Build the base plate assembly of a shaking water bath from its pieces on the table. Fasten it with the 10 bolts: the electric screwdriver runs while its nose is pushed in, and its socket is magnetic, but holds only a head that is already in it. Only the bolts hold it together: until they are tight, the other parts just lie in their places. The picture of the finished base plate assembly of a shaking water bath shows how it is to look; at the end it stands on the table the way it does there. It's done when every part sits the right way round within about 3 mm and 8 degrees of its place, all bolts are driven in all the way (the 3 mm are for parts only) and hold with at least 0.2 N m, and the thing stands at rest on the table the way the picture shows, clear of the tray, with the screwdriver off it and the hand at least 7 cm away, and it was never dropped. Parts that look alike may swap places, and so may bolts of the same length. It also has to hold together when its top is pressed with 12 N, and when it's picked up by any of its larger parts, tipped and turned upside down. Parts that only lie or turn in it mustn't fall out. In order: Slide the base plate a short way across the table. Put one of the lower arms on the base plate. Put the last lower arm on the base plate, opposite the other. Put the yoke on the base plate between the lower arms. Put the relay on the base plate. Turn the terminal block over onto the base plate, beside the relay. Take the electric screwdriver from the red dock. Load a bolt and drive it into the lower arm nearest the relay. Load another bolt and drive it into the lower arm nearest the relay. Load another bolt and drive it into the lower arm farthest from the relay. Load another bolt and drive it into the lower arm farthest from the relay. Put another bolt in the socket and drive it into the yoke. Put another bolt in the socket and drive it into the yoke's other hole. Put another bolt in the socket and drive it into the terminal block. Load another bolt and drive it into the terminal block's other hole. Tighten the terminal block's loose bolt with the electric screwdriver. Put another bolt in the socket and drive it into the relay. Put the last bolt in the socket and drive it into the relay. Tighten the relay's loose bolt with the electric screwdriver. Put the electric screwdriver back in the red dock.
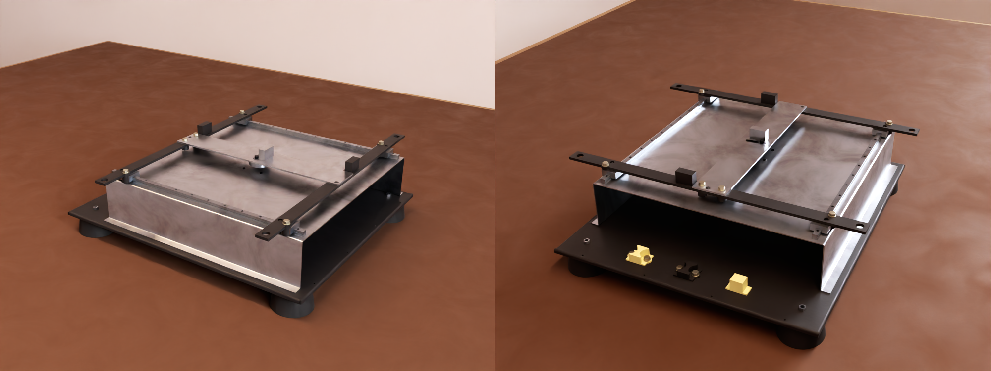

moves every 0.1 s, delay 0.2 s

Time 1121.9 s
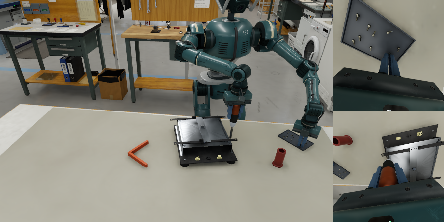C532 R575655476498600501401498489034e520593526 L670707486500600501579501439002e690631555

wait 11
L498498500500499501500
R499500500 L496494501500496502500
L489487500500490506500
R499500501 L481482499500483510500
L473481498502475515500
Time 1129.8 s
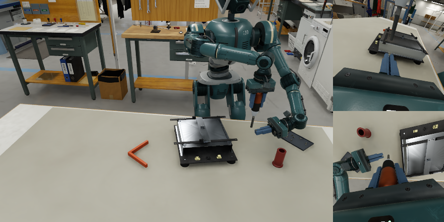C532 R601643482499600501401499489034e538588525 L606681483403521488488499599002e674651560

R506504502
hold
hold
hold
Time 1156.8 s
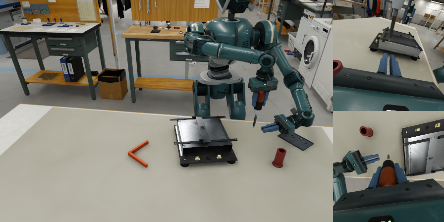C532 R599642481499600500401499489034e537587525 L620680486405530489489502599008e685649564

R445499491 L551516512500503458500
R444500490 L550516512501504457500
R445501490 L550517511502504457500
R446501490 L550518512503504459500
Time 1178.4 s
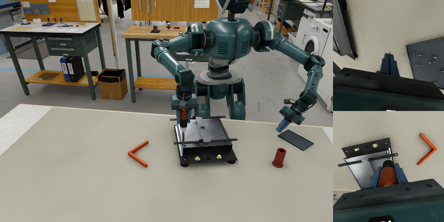C532 R517655469499600501401499489034e491595539 L641693499443582490582557508002e705630569

L478493488524472517500e488506491
L479492487525473517500
L479491486526475516500
L477492487528477517500
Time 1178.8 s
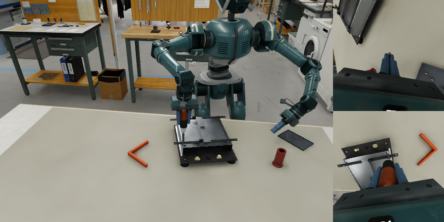C532 R517656469499600500401499489034e491594539 L631690494429570489553563557002e700633565

L475492486529478517500
L474492486530479517500
R499505501 L472492485530481516500
L472492486527484514500
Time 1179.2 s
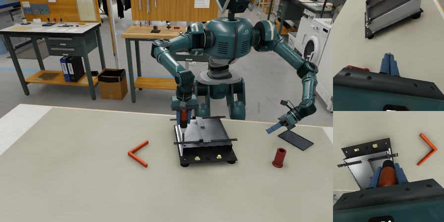C532 R517656469499600500401499489034e491594539 L622686489417555489515540590002e693637561

L473492489522488511500
L477493492516492508500e486500491
L484495495509495505500
L491498497
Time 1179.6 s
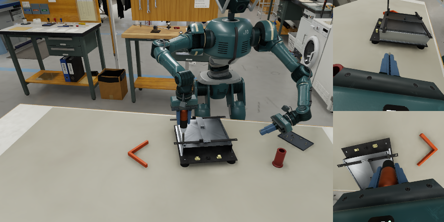C532 R517656469499600500401500489034e491595539 L610683484410543490491505599002e684639556

hold
L499500500500500500500
R500505501
hold
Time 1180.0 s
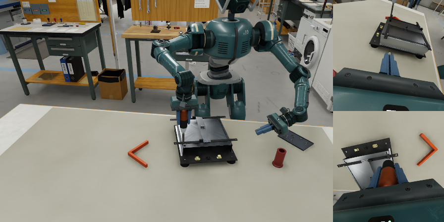C532 R517656469499600500401499489034e491595539 L607682483409541489488500599002e683639556

hold
hold
hold
R500505501
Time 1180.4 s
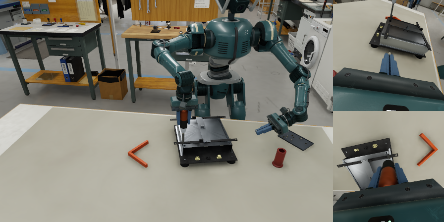C532 R517657469499600500401499489034e491595539 L607682483409541489488500599002e683639556

hold
hold
hold
hold
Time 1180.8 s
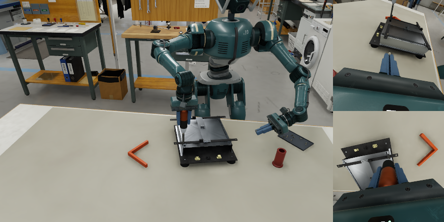C532 R517657469499600500401499489034e491595539 L607682483409541489488500599002e683639556

R500505501
hold
hold
hold
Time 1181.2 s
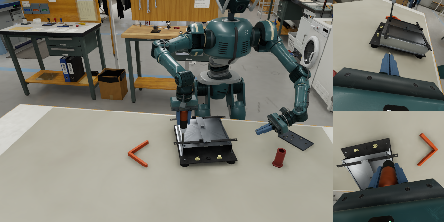C532 R517657469499600500401499489034e491595539 L607682483409541489488500599002e683639556

hold
hold
hold
hold
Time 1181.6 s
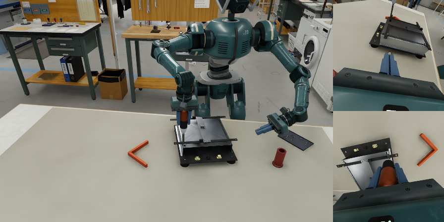C532 R517657469499600500401499489034e491595539 L607682483409541489488500599002e683639556

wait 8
R500502501
R500499501
R500494501
R501491502
R505485502
R513481503
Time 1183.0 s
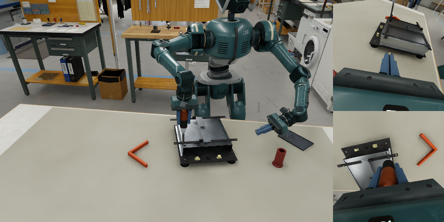C532 R517656469499600501401499489034e490594539 L607682483409541489488500599002e683639556

R525483504 L500500500
R536486507
R544488510
R548490512
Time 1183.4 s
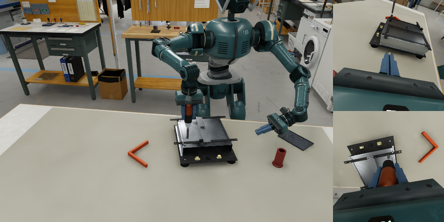C532 R527649471499600501401499489034e493591538 L607682483409541489488500599002e683639556

R552493511
R553494509
R554495508
R553495507
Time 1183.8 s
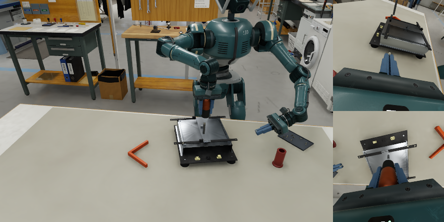C532 R545646475499600501401499489034e498590535 L607682483409541489488500599002e683639556

R552495507
R551495506
R553496507
R556496508
